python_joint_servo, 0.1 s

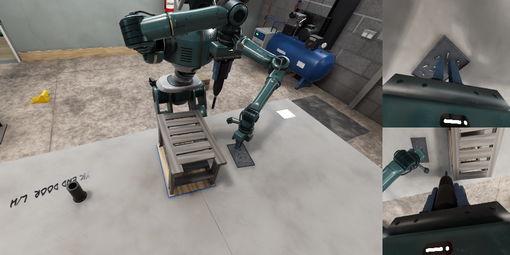R joints 116 21 -84 95 -64 102 -102, 394 -40 411, 0 0 -100, 0 -100 0, 37. L joints 84 25 -115 85 -94 63 -98, 477 115 32, 1 1 -100, -32 95 1, 12. Torso joints 403. Base. Camera 914 -435 735, -63 36 -69, 41 90 10
right.servo_j([2.017, 0.364, -1.468, 1.658, -1.123, 1.786, -1.778])
right.gripper.move(0.037)
left.servo_j([1.465, 0.429, -2.001, 1.487, -1.639, 1.094, -1.718])
left.gripper.move(0.012)
torso.move(0.403)
base.move(0.000, 0.000, 0.000)

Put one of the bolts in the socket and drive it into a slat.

right.servo_j([2.019, 0.364, -1.466, 1.656, -1.121, 1.787, -1.778])
right.gripper.move(0.000)
left.servo_j([1.460, 0.432, -2.004, 1.491, -1.646, 1.088, -1.713])
left.gripper.move(0.015)
